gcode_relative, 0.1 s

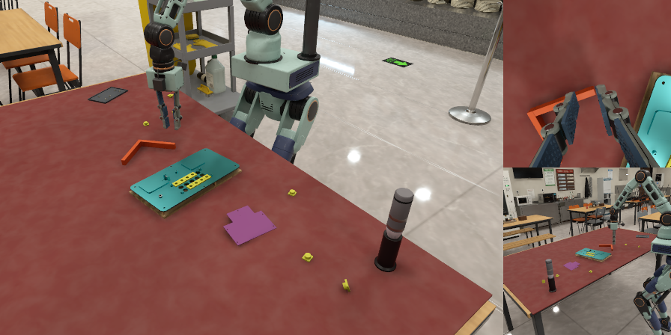R 479 -28 92, 0 0 -100, -39 92 0, 28. Base. Camera 1172 901 671, -63 -53 -56, -64 77 -1

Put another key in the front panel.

G91 G1 X-13.1 Y-18.3 Z1.4 A0.4 B-0.2 C2.2 S28.8
